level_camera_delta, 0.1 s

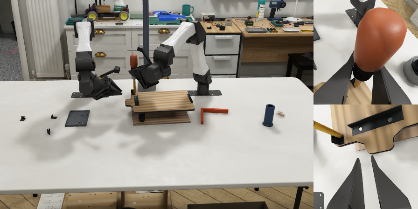R -166 706 1559, 62 73 31, 13 29 -95, 17. L -109 631 1634, -72 44 53, 58 -3 82, 29. Camera 835, 0 44 90, 100 0 0

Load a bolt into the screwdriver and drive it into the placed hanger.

R500500500500500500501 L500500500500500500490
